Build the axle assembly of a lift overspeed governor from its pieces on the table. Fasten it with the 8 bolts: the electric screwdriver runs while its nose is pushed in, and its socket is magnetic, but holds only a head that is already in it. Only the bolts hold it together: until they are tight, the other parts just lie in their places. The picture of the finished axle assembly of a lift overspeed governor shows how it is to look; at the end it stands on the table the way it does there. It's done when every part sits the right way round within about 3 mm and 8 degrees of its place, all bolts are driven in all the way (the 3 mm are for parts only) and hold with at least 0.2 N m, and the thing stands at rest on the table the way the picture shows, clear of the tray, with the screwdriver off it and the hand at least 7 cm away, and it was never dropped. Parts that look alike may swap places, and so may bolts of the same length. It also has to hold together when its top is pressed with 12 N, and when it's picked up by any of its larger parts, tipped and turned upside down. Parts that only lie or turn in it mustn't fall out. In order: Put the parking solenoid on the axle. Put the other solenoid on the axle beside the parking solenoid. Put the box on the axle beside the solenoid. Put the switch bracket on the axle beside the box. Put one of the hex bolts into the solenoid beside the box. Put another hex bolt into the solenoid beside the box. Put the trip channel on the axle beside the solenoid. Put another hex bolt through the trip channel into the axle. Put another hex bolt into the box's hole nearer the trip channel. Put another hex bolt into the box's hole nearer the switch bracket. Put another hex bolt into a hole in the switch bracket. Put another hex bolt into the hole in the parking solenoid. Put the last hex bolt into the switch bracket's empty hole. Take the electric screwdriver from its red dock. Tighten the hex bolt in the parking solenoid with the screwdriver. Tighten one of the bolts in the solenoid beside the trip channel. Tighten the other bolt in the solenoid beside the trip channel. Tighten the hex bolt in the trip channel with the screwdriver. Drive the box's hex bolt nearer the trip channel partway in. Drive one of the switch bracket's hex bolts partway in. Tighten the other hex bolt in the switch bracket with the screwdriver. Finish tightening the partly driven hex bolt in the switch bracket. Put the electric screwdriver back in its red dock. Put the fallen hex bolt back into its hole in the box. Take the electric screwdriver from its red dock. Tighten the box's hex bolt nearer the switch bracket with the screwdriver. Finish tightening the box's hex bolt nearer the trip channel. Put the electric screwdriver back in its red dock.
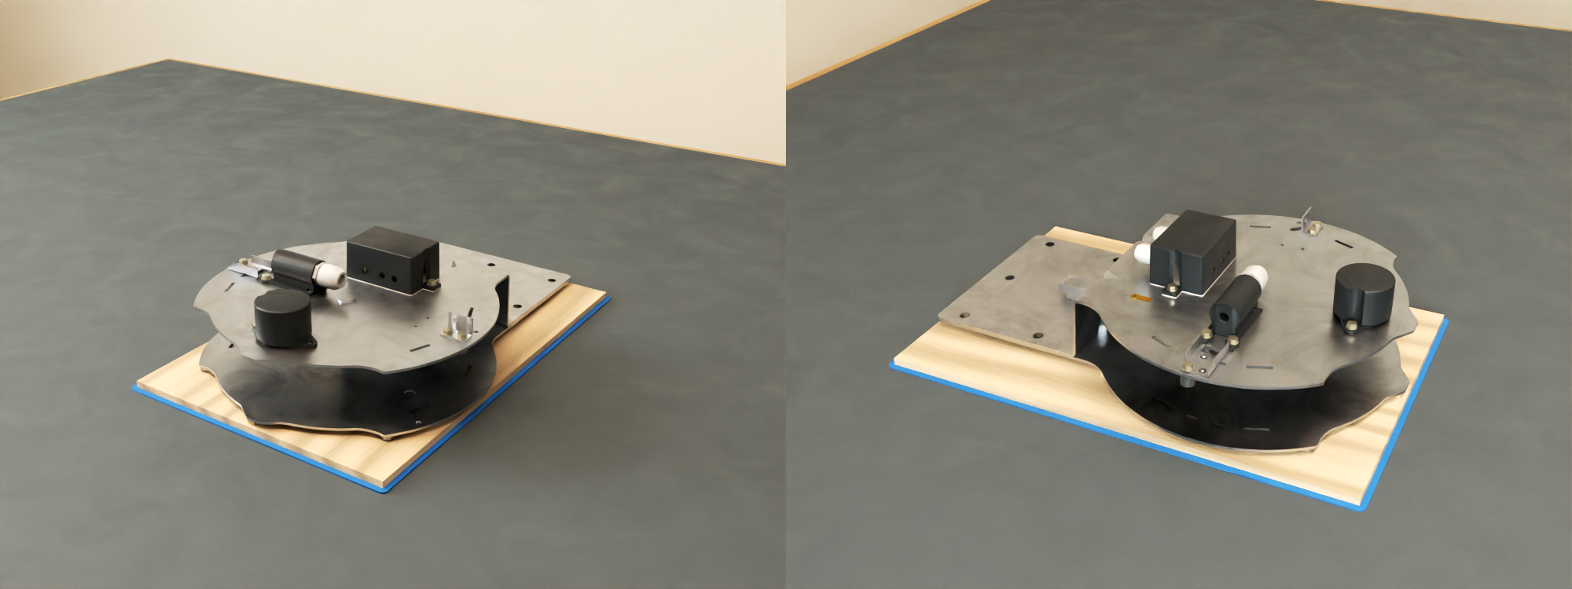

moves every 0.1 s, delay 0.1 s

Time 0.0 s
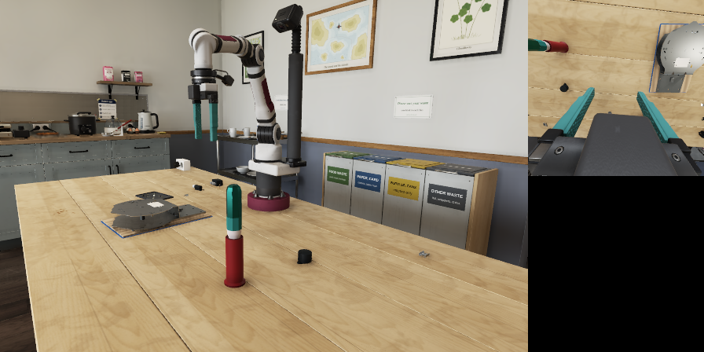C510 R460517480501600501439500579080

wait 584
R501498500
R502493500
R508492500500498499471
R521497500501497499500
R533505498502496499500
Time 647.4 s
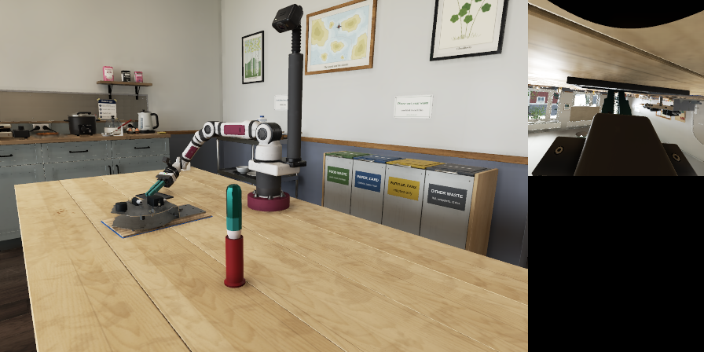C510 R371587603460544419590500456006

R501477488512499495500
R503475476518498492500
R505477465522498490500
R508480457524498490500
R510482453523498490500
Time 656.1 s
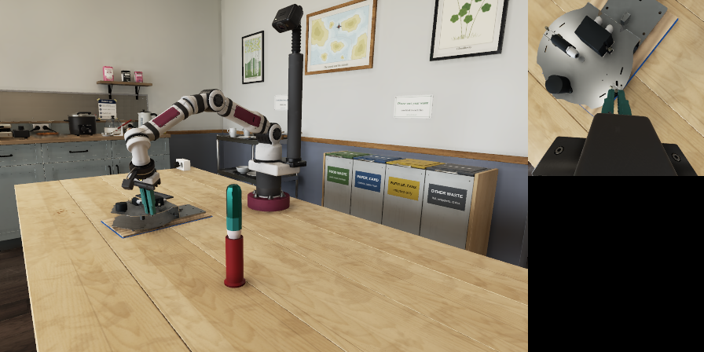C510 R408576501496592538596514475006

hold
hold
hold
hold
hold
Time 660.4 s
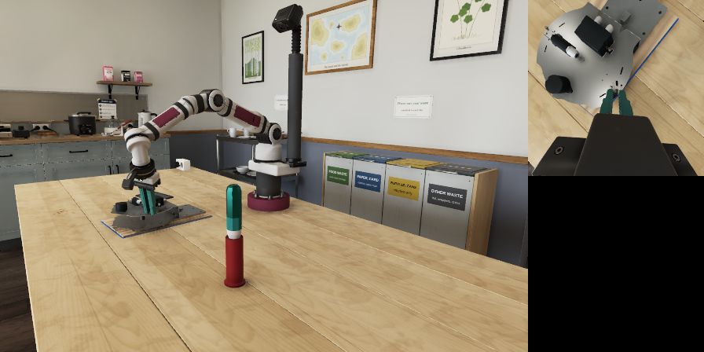C510 R408576501496592538596514475010

hold
hold
hold
hold
hold
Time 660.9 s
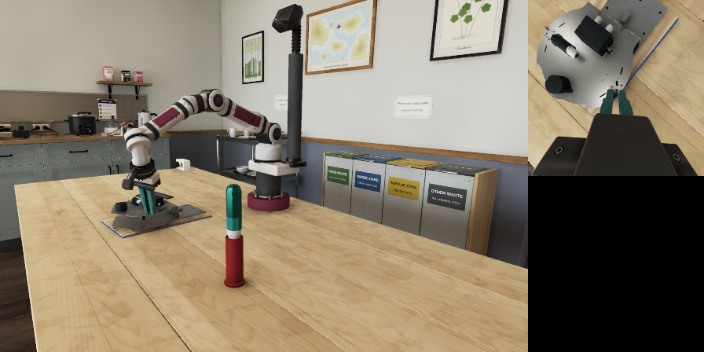C510 R408576501496592538596514475010

hold
hold
hold
hold
hold
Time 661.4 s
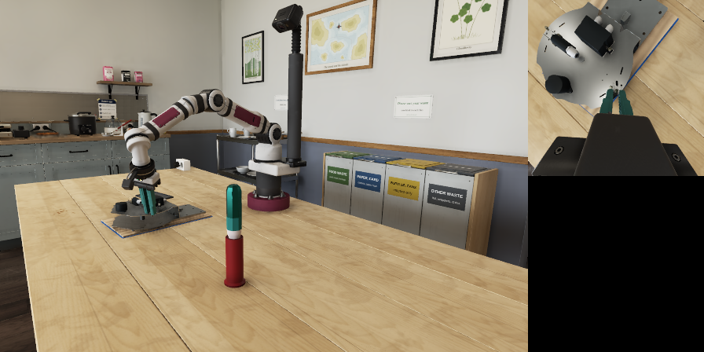C510 R408576501496592538596514475010

hold
hold
hold
hold
hold
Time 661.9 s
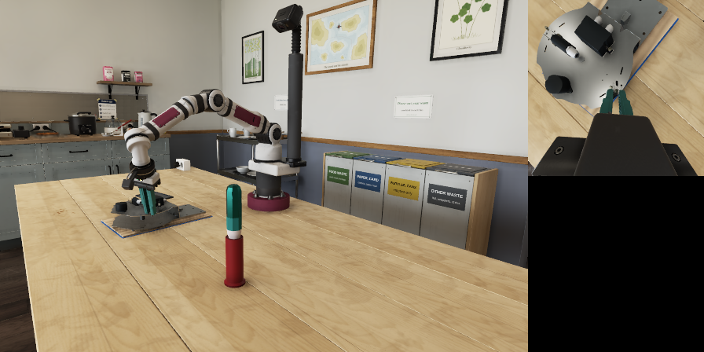C510 R408576501496592538596514475010

hold
hold
hold
hold
hold
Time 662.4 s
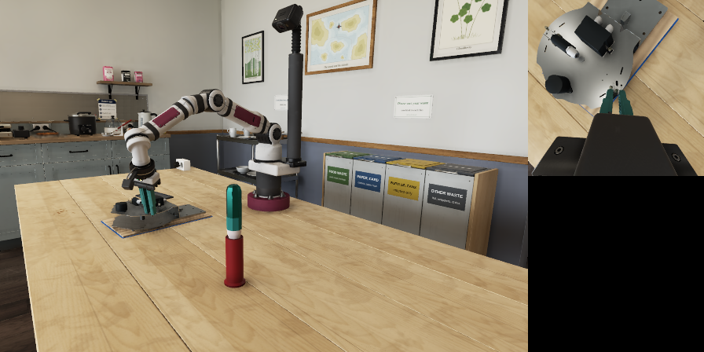C510 R408576501496592538596514475010

hold
hold
hold
hold
hold
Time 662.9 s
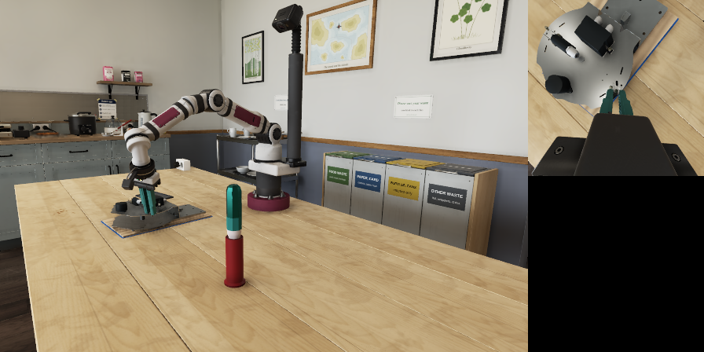C510 R408576501496592538596514475010

hold
hold
hold
hold
hold
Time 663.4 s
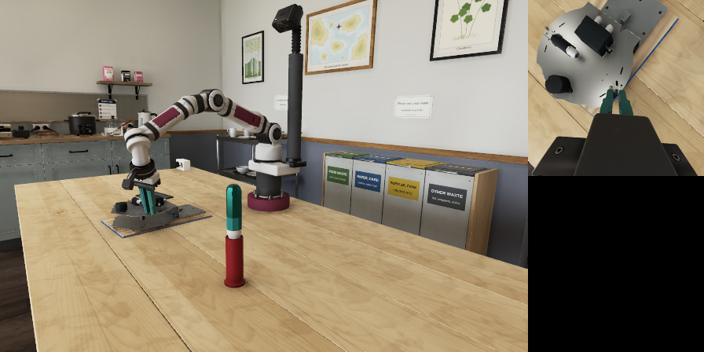C510 R408576501496592538596514475010

hold
hold
hold
hold
hold
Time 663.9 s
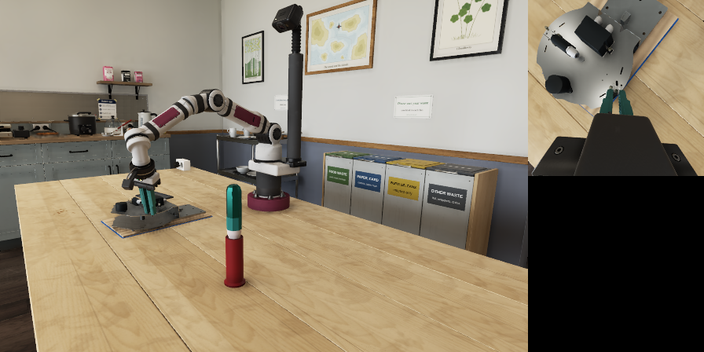C510 R408576501496592538596514475010

hold
hold
hold
hold
hold
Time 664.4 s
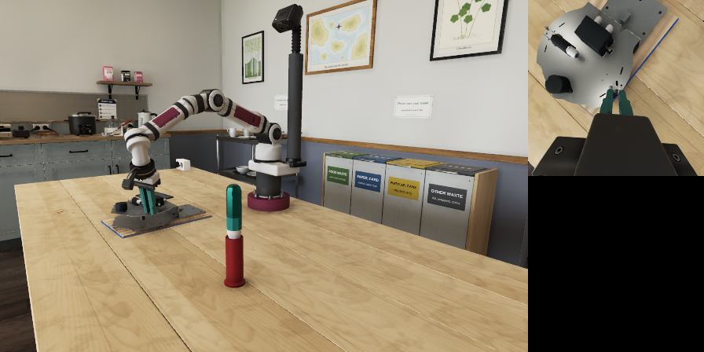C510 R408576501496592538596514475010

hold
hold
hold
hold
hold
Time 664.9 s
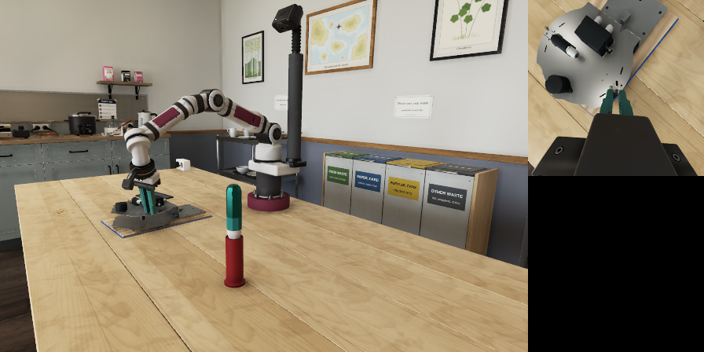C510 R408576501496592538596514475010

hold
hold
hold
hold
hold
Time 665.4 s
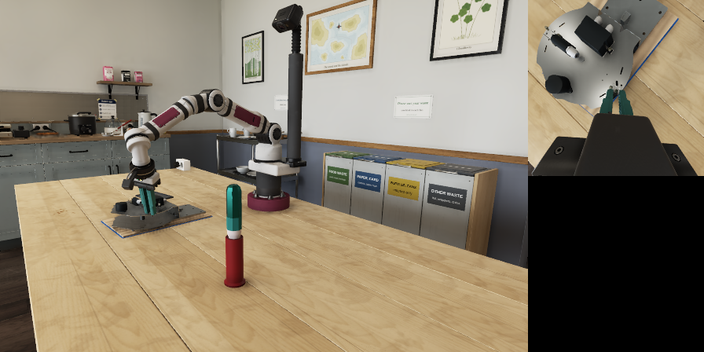C510 R408576501496592538596514475010

hold
hold
hold
hold
hold
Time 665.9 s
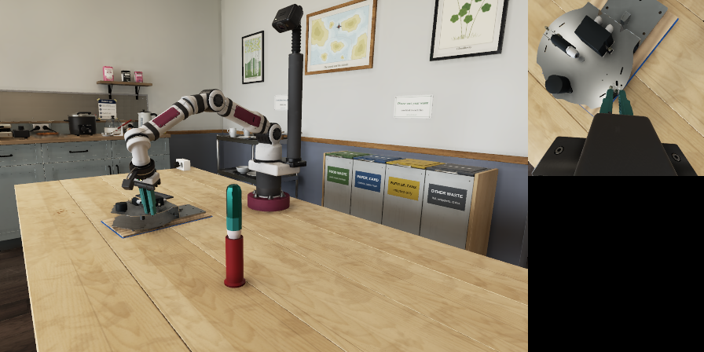C510 R408576501496592538596514475010

hold
hold
hold
hold
hold
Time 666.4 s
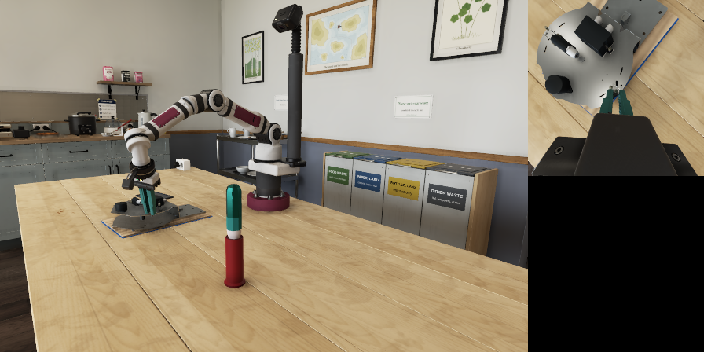C510 R408576501496592538596514475010

hold
hold
hold
hold
hold
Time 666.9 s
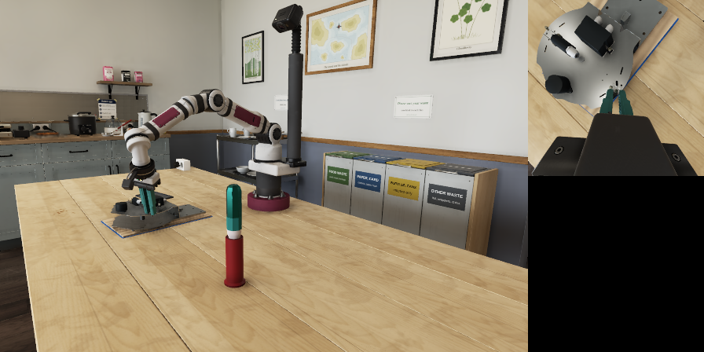C510 R408576501496592538596514475010

hold
hold
hold
hold
R500497499
